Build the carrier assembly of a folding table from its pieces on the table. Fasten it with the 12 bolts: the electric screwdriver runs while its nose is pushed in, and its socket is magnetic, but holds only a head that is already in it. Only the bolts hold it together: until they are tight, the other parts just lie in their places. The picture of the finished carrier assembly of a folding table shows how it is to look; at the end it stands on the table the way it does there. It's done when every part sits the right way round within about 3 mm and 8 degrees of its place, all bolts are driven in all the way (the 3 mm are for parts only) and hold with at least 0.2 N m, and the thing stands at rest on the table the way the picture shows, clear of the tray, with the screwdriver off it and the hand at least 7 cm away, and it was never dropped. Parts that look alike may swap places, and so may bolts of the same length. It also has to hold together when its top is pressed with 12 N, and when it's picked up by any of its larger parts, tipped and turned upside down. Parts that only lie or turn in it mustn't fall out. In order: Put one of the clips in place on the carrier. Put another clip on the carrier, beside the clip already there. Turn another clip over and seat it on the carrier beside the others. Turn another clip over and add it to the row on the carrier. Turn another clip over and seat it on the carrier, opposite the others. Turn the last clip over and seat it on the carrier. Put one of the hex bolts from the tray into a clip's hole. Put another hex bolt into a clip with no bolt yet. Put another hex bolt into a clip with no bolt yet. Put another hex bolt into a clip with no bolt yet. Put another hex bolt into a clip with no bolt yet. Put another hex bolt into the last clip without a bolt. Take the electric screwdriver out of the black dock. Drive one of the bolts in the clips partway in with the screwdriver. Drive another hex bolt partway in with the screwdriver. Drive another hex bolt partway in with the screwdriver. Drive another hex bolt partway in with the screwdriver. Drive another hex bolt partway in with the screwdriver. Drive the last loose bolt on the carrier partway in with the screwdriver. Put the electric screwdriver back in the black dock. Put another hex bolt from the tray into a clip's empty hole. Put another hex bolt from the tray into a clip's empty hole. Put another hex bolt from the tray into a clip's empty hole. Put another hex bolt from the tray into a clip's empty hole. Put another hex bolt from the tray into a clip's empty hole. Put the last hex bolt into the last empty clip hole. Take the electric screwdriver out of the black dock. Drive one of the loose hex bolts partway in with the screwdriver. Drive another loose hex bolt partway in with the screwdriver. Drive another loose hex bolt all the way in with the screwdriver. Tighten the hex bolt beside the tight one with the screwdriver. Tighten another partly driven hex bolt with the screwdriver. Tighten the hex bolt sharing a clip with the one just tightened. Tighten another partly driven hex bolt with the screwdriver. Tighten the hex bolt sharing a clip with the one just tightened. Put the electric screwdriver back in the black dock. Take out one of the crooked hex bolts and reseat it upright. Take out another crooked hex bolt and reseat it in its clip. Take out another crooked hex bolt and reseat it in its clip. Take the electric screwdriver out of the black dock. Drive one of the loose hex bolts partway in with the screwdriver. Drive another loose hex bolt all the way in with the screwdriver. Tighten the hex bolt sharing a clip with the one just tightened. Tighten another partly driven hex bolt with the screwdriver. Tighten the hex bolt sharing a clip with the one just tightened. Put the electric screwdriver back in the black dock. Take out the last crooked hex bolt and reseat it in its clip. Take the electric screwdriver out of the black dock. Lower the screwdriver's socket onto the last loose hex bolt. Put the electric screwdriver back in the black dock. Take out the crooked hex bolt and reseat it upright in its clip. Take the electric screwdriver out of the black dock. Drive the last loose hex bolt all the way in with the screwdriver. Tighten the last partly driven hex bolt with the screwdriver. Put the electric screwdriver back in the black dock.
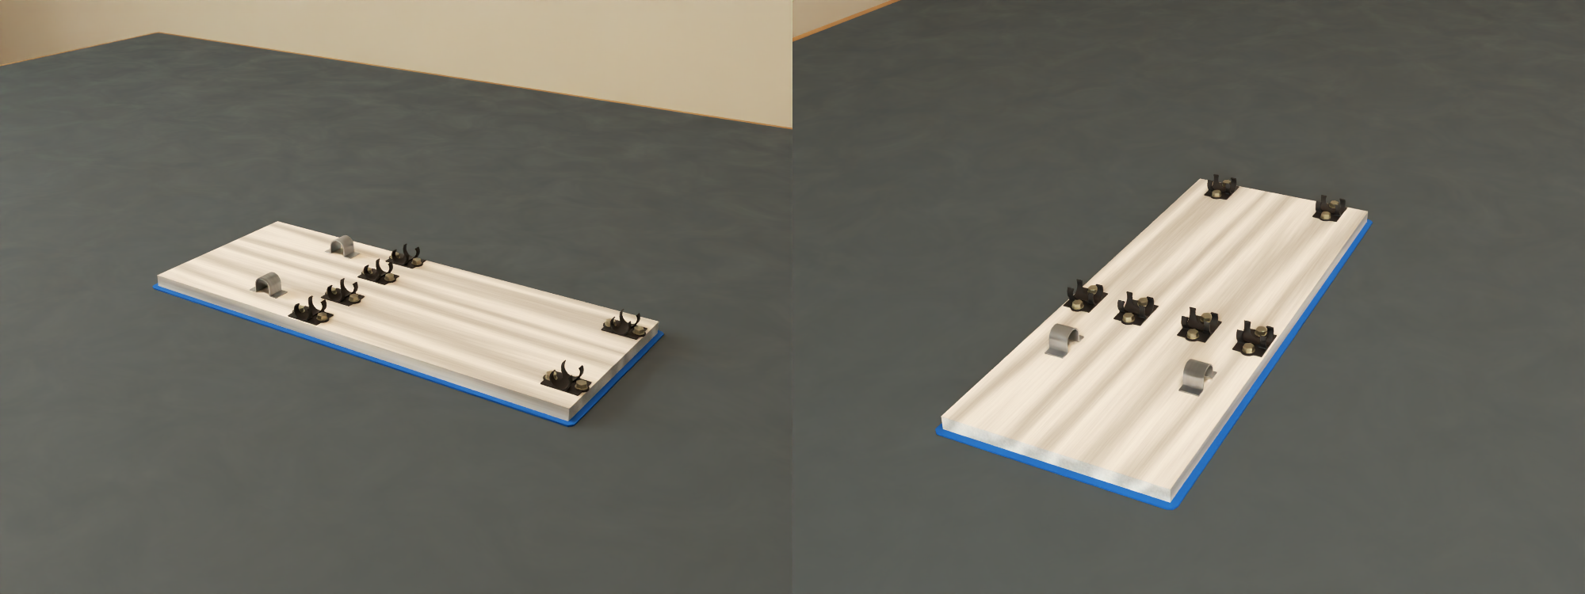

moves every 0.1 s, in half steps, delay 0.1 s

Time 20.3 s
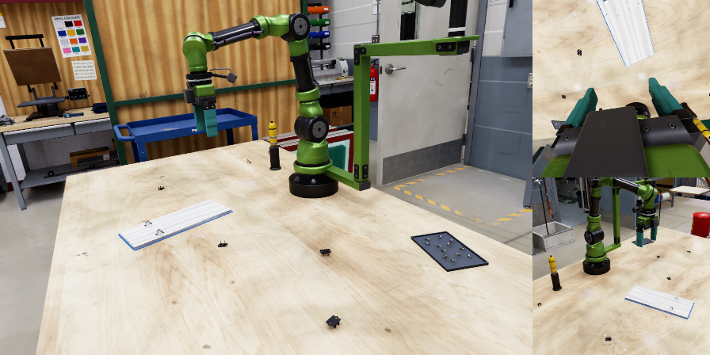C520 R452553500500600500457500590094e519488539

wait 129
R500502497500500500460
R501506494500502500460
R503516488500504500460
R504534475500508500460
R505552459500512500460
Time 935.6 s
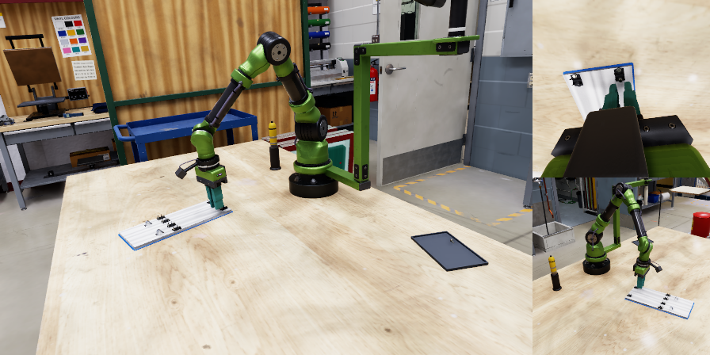C520 R451613508505600506567501426013e503501509

hold
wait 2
Re505506486
hold
hold
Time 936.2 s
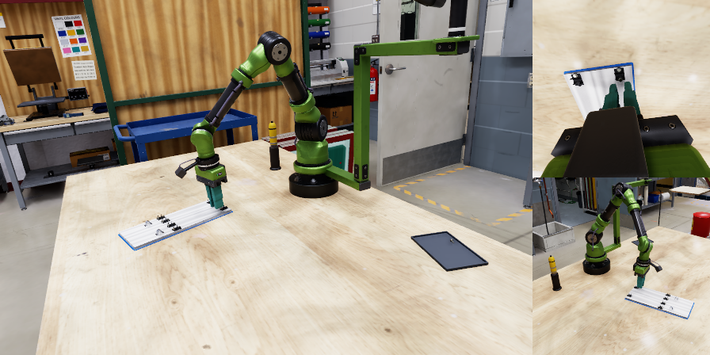C520 R451613508505600506567501426013e504501507

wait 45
R500498500
R500492500
R500484500
R500472497500498500500
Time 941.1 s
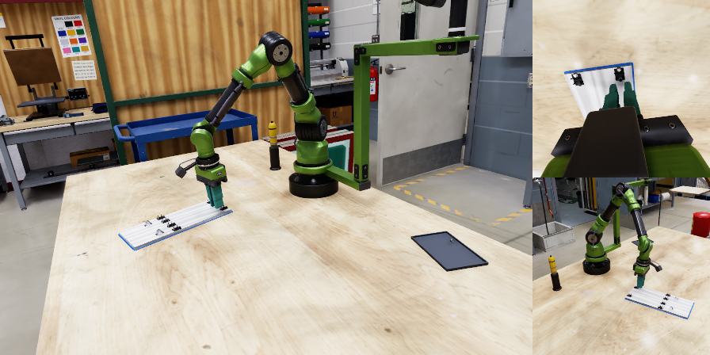C520 R451611508505600506567501426013e505501508

R505464494500494500500
R514472482500482500500
R527486468502468499500
R540496449502452499500
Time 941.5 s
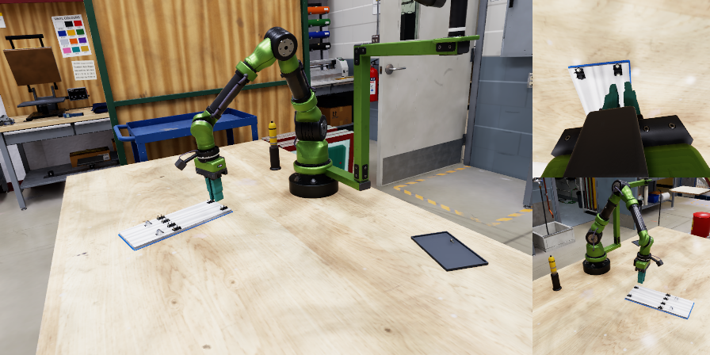C520 R453605505505600506574501433013e509498511

R550502436503438498487
R556504430503430498500
R558504426502428499500
R560502427502426499500
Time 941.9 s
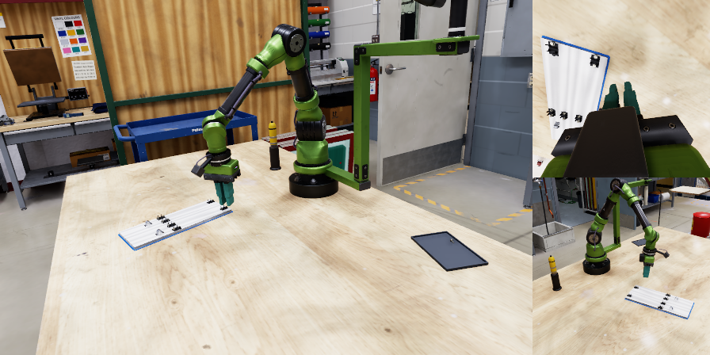C520 R463606492502599510596501473011e516496510

R563502427502426499500
R564502429502428499500e518498497
R564504432502428499500e509500499
R565502433503428500500e504500499
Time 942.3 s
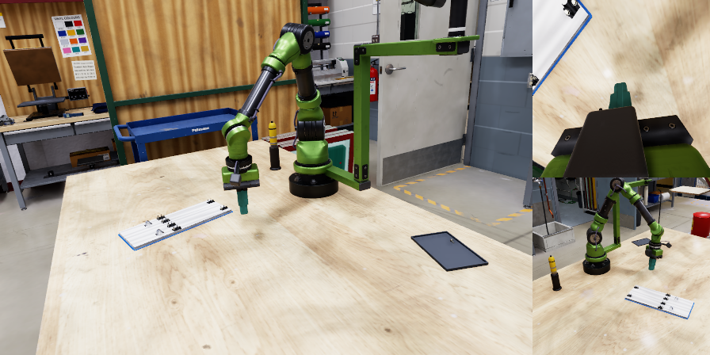C520 R477606476496599512596500527000e520496509

R569502435503428500500
R573502437501428502500e508502494
R577504439500428500500
R581504441500428500500e505504489
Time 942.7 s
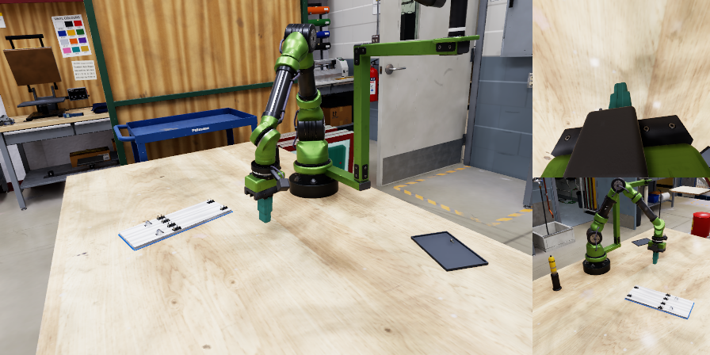C520 R492607462490599509568500573000e522496508

R586504445501428502500e501506487
R587502450501428502500
R591502452501428502500e505508484
R596504455501428502500e503510483
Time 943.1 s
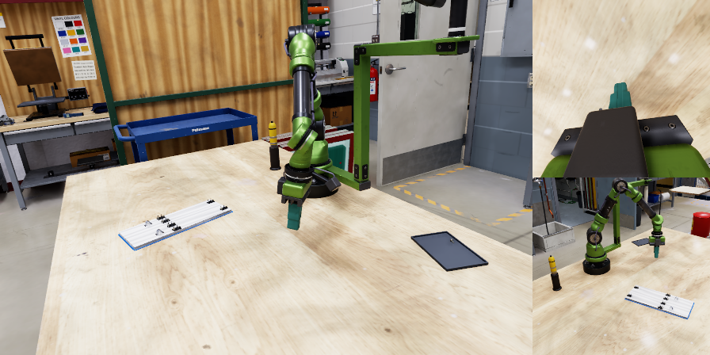C520 R511608451485599504521499598000e523498505

R598502459498428501500e500512480
R602504463498426501500
R605504468498428501500e507516475
R611504472501428502500e502522469
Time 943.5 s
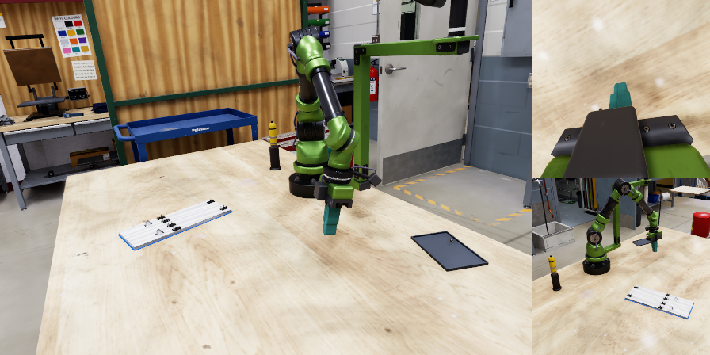C520 R532608442484599495467500594000e524501500

R612504471498428501500e497528462
R617504474498426501500e505530462
R619504480498428501500e504536458
R623504483497428500500e505544452
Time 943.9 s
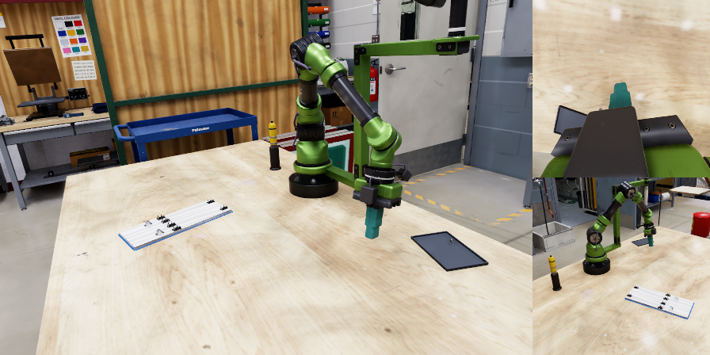C520 R557609437488598486423499563000e525508492

R623506483497428500500e507554448
R627504487497428500500e511564443
R625502491497430500500e515570445
R609502493497438500500e522566455
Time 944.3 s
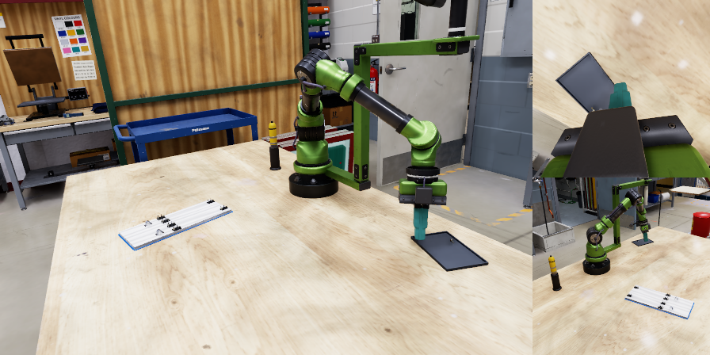C520 R584610434497598481401500515000e527521480

R588502496499450498500e524556465
R558506498499466498500
R530512498499482498500e509528486
R512514499
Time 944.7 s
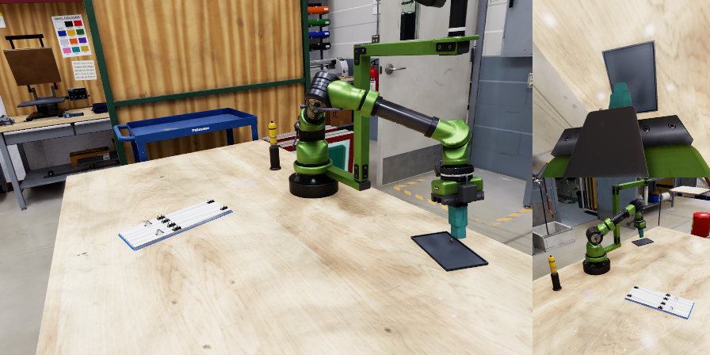C520 R600611433504598480402500482000e532530475

R503512500e496518491
R500506500500500500500
hold
hold
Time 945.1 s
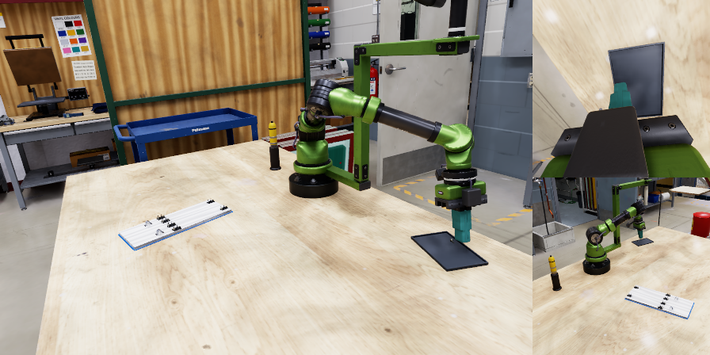C520 R601613433504598480402500481000e531532474

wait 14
R501500502
R501500504
R497502510
R496504515
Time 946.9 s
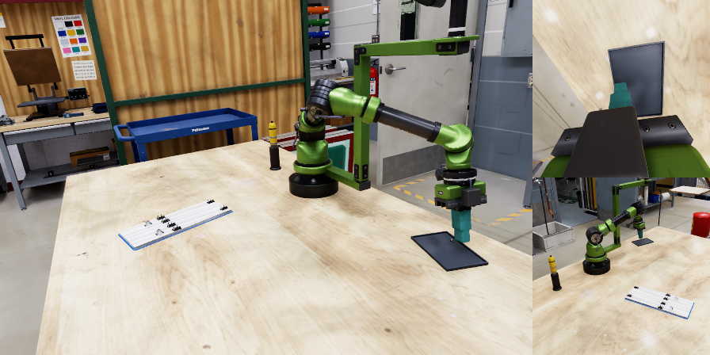C520 R601613434504598480402500481000e531532474

R495504521
R495504521
R497504517
R500502510
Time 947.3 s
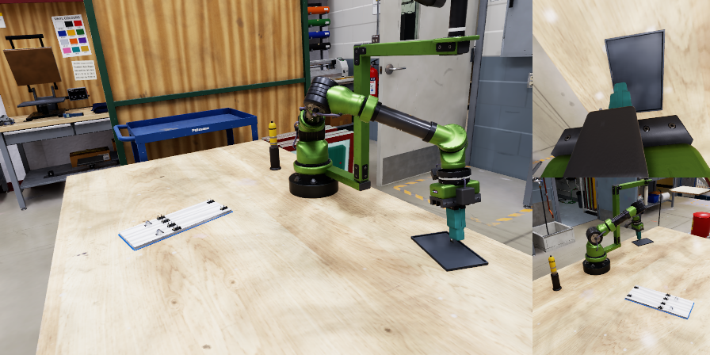C520 R600614438504598480402500481000e529530475

R500502503
R500504500
R500506500
R500506500
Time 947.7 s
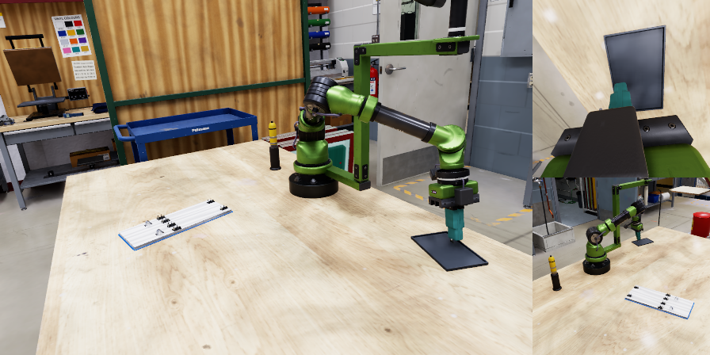C520 R600615438504598480402500481000e529530475

R500508500
R500508500
R500506500
R500504500
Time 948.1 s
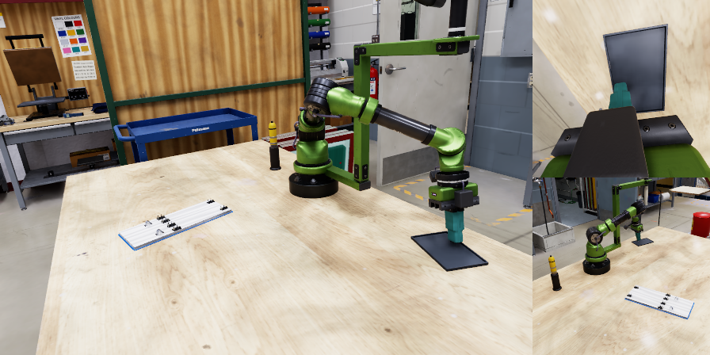C520 R600616438504598480402500481000e530531474

hold
R498504501
R497504502
R494504505
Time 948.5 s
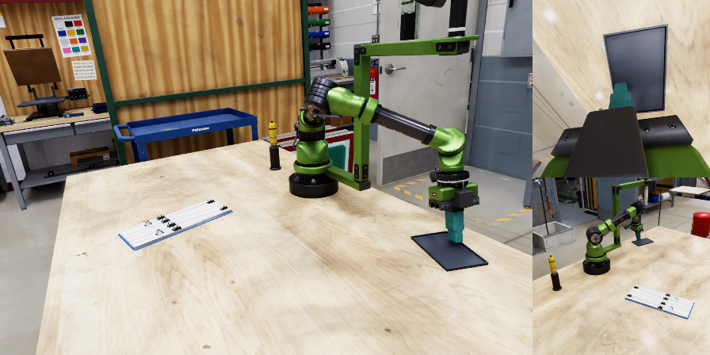C520 R600616438504598480402500481000e529531474

R490504507
R489504508
R489504508
R489504505
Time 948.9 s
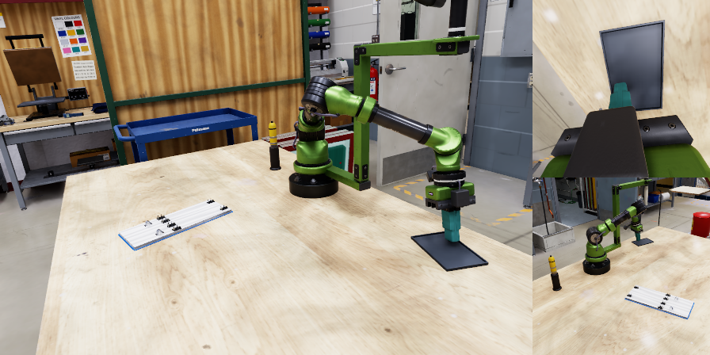C520 R598616440504598479402500481000e528530475

R492504503
hold
hold
R498500501
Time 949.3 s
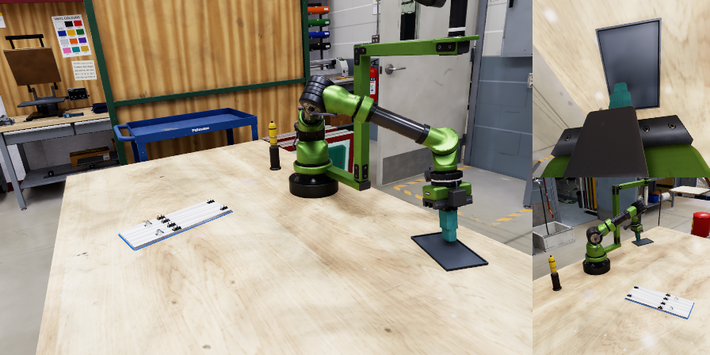C520 R597616440504598480402500481000e527530475

R498494501
R500488500e496498501
R500486500
R500490500
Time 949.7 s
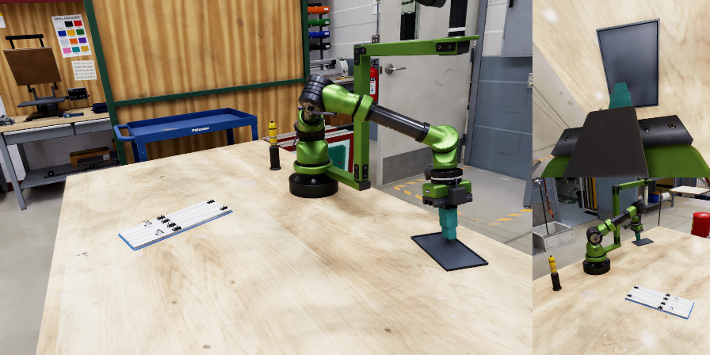C520 R597614440504598480402500481000e526529475

hold
hold
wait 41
R500500500500498500514
R498500501500496500513
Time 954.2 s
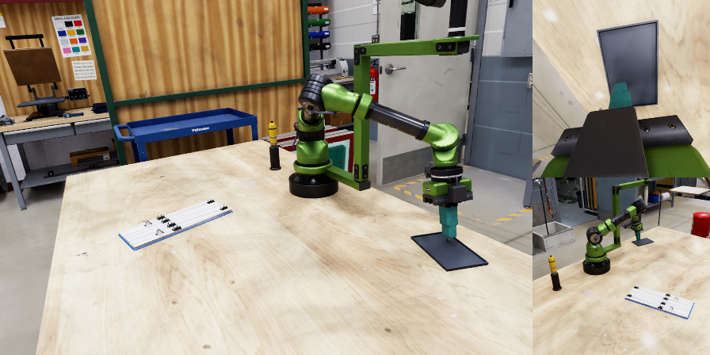C520 R597613440504598480402500481000e526529475

R497500502503488500500
R496498505507472503500
R495498506511456505500
R491500509515440507500e490516493
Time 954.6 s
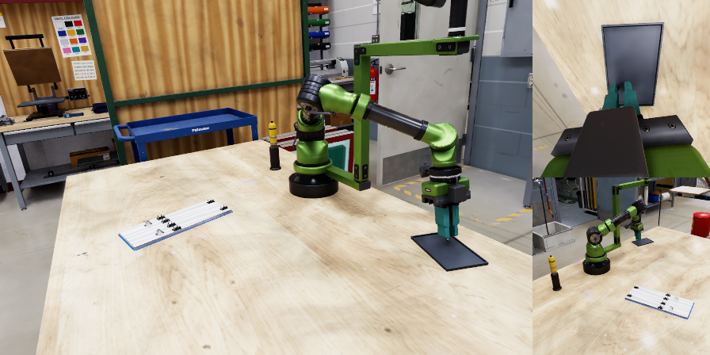C520 R596613441506599485407500462013e525529475

R491500509517430510500
R490500507517428513500
R490500507513426515500
R493500507512424516500e525506497
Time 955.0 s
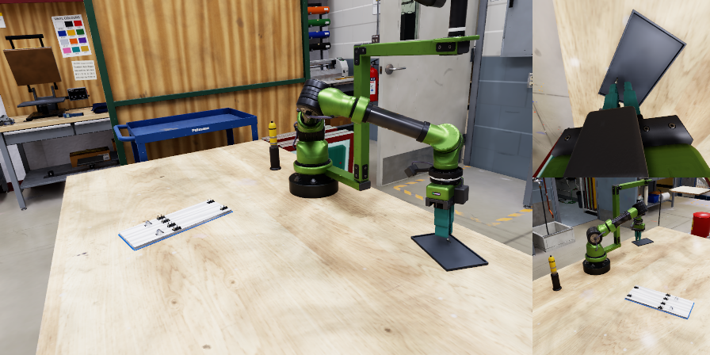C520 R594613443501600499439500421013e526532474

R495498506510424517500
R494500505507426520500e527514493
R495498504504426519500e520522490
R498500504501426519500e519522492
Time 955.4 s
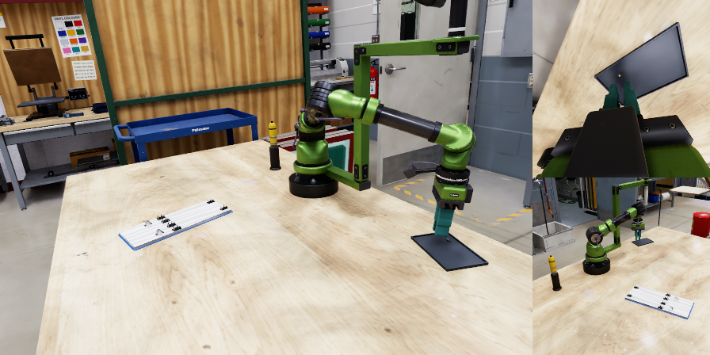C520 R593613444488599501490500401013e531535473

R499500506500424520500e518516494
R499500506497426520500e516508498
R501500504493426517500e511496502
R504498505490426517500e506490505
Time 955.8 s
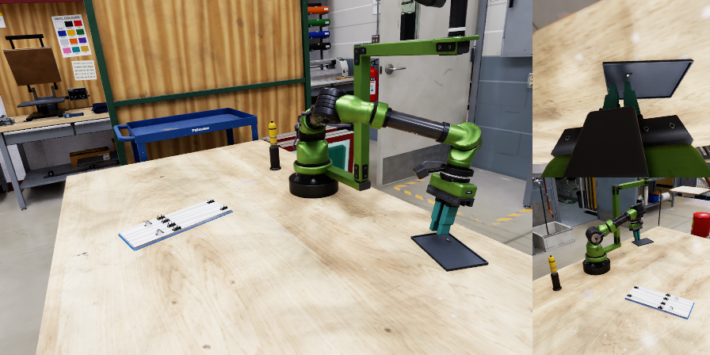C520 R593613445476597489543500410013e535536472

R502500506487426517500e498494501
R503500508486426515500e488498501
R503500508487426512500
R505498511485426511500e479480508
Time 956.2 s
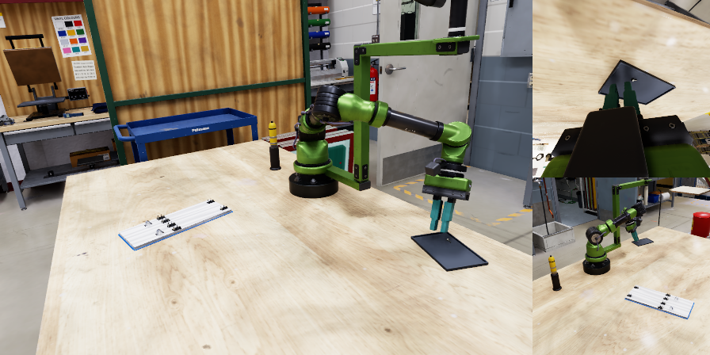C520 R594613446479592466585500447013e533534473

R505500511481428508500
R505500511481428504500e463482510
R504500512482432503500
R504498512486442501500
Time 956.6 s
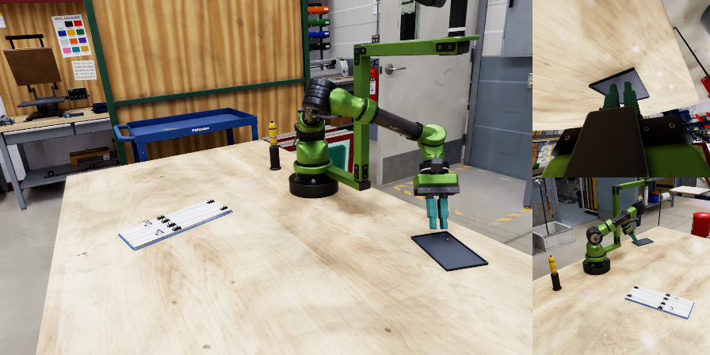C520 R595613449499585447600500497013e526530475

R503500508490458500500
R501500504494476499500
R501500502497488500500
hold
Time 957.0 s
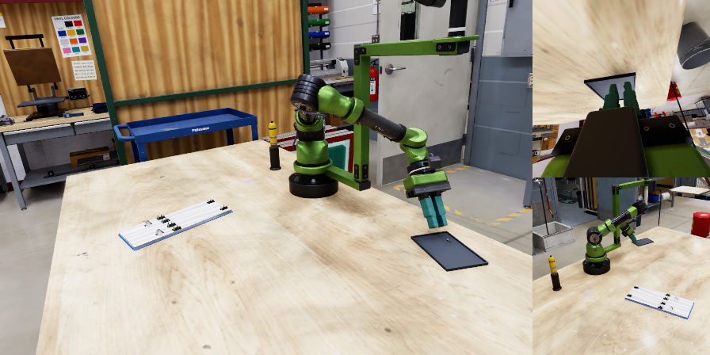C520 R595612450511582444598500519013e521528476

R500500500
hold
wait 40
R500500500500498500500
R500500497500492500500
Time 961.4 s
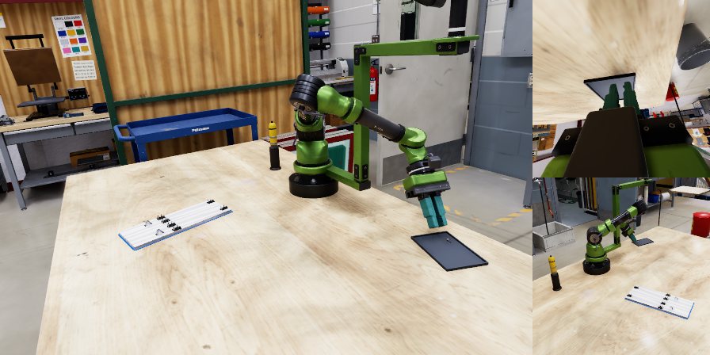C520 R595612450511582444598500519013e521528476

R501500494500486500500
R503500493500482500500
R501500494500482500500
hold
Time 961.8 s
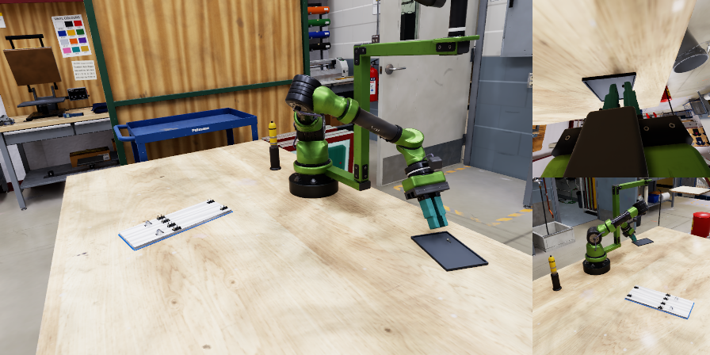C520 R596612449517582445596500530013e517529477

hold
hold
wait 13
R502500499
R502502496
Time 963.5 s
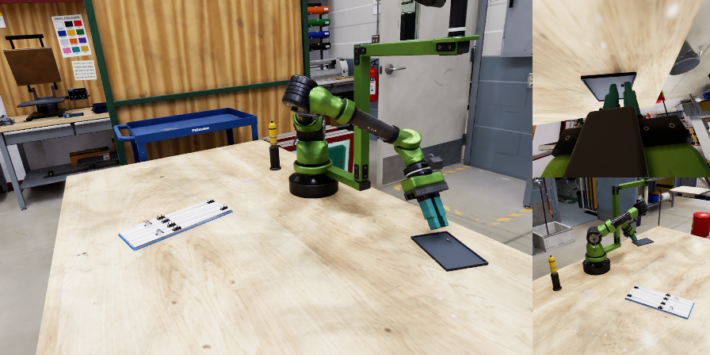C520 R595612449518582446595500532013e516529477

R505502489
R508502480
R509502471
R511504467
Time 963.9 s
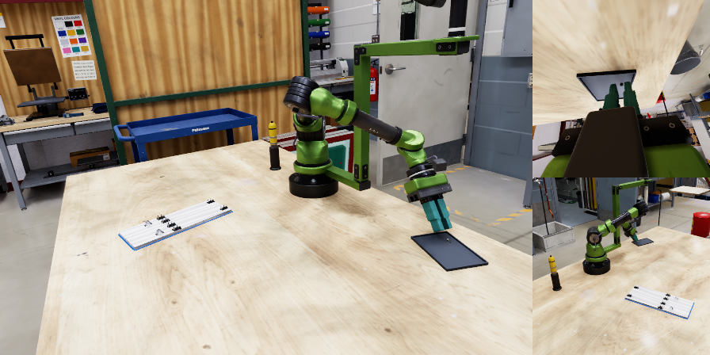C520 R597613445518582446595500532013e518530476

R511504470
R508502477
R504504485
R503506493
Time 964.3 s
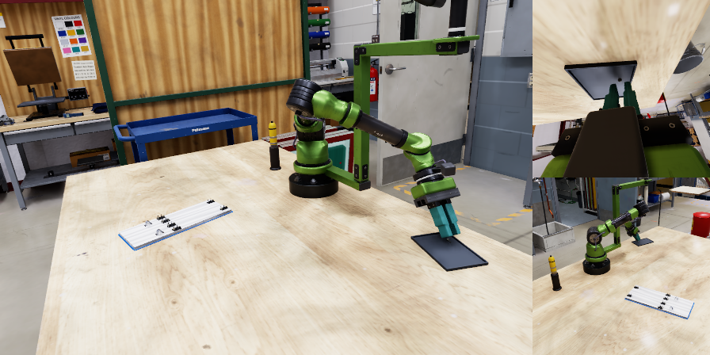C520 R599614440518582446595500532013e519531475

R500508497
R502508499
R500508500
hold
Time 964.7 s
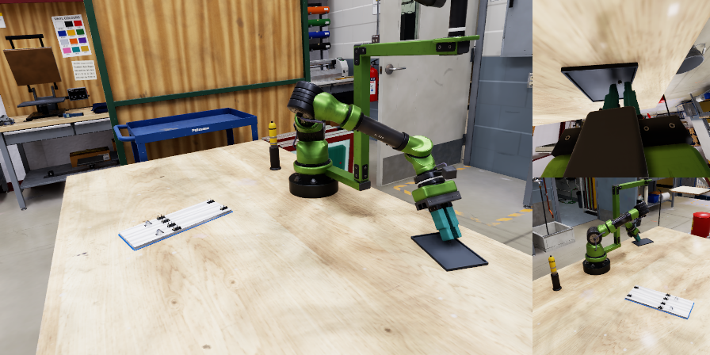C520 R599616439518582446595500532013e520532474

R500502500
hold
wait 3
Re572402552
hold
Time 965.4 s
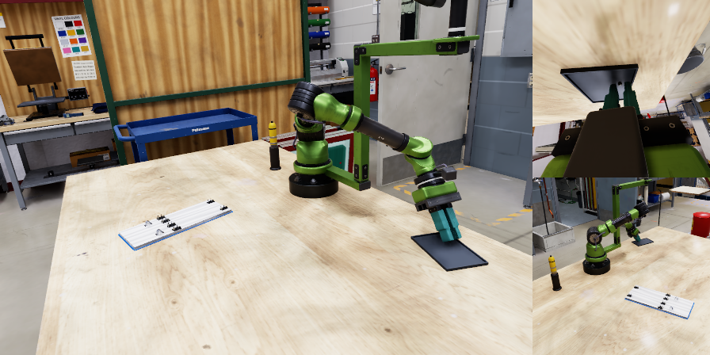C520 R599616439518582446595500532013e525525478

hold
hold
hold
hold
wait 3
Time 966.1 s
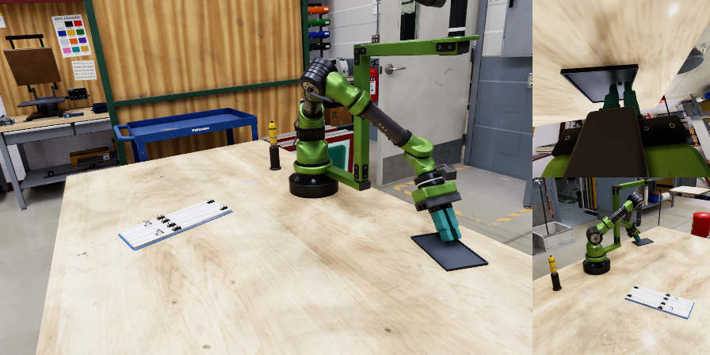C520 R599616439518582446595500532013e529520481

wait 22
R500500500500500500496
hold
R500500500500500500496
R500500500500500500504
hold
R500500500500500500504
hold
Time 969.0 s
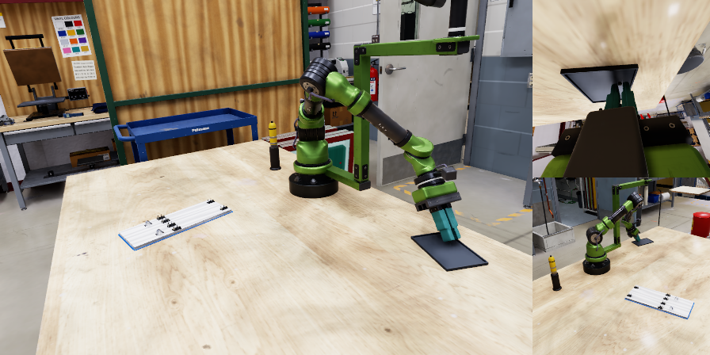C520 R599616439518582446595500532007e529520481

R500500500500500500504
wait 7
R500498500
R500494500e490504497
R500488500
R498486501e487502499
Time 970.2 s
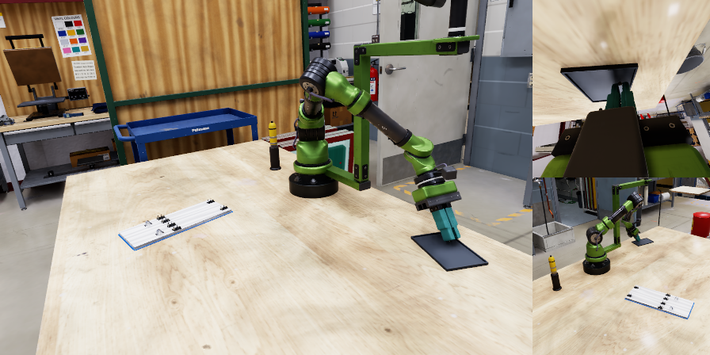C520 R599615439518582446595500532006e527520481

R498488501503506500500
R497494500506514501500e500510493
R495498496514532502500e507524483
R488504497522554504500e514540475
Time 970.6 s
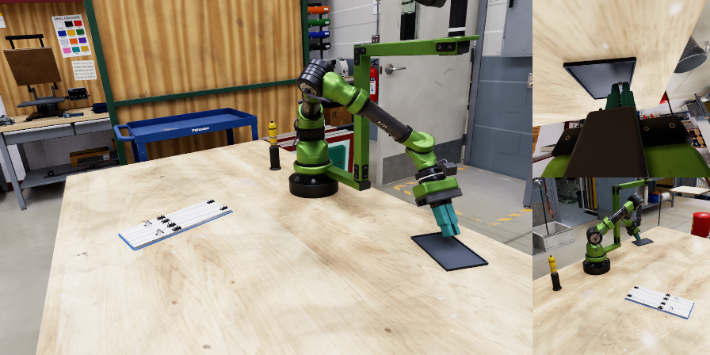C520 R598613439514584447597500525006e527523479

R484504499531572502500e521542475
R484504502535582497500e517550473
R482504503536588491500
R481506504532590487500e500538483
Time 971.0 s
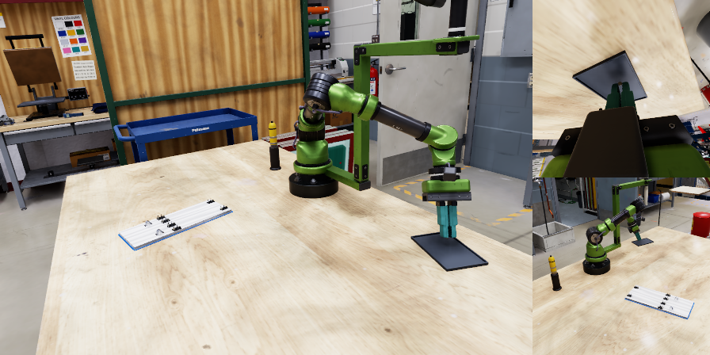C520 R595614439491594468596500471006e530532474

R482504506527590483500
R482504506520588480500
R486502508515588479500e465524493
R486502508512590482500
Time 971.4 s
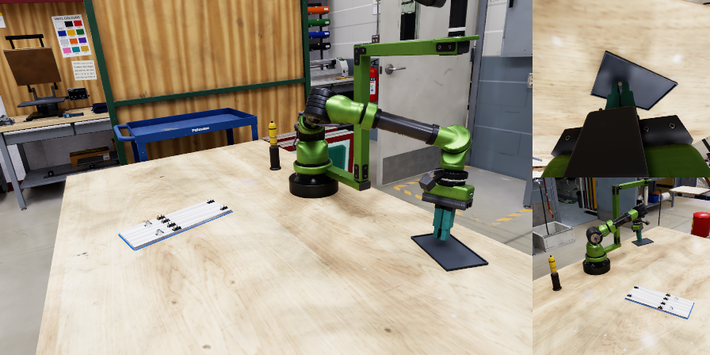C520 R591614440491599493557500418006e526538471

R487504509507590485500
R490502510502588489500
R491502511500590493500
R493500510499590498500e484502502
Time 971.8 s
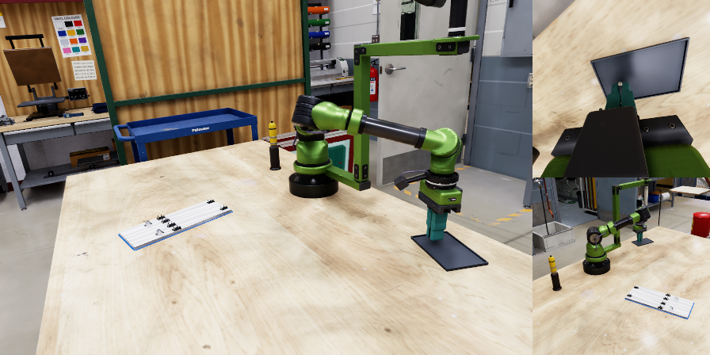C520 R589615442499600500494500400006e519539472

R494498509501590504500
R494500509505590506500
R495498506510590510500e512506496
R497498507514590512500
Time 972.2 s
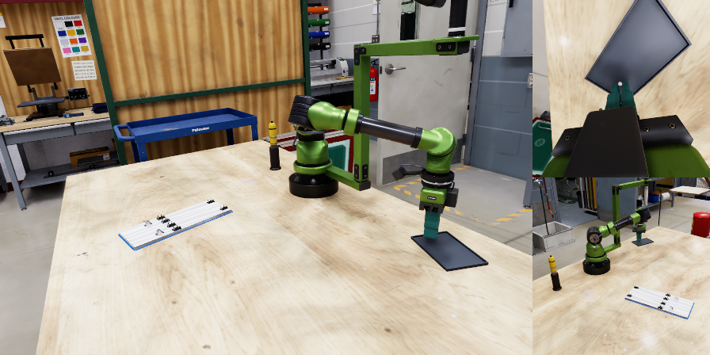C520 R587615444497600503433501426006e520540471

R499498506518590512500
R501498504523590511500e511520492
R501496502529590506500
R501496502533590501500
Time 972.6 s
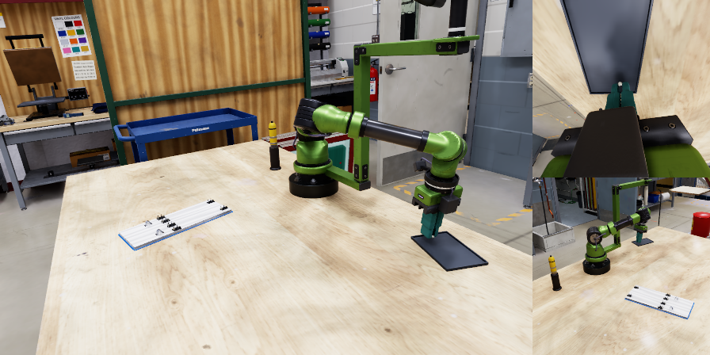C520 R587614445497598522401500483006e522544470

R499496498534590495500e464542494
R499498496535588490500
R498498494532578487500
R499496496525564484500
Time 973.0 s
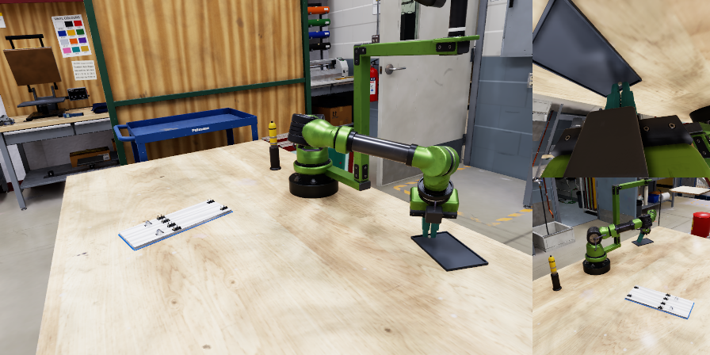C520 R587613445522589541412500547006e513553469

R499498498516544488500e448536510
R499500498508526494500
R499506498503512498500
R499510498
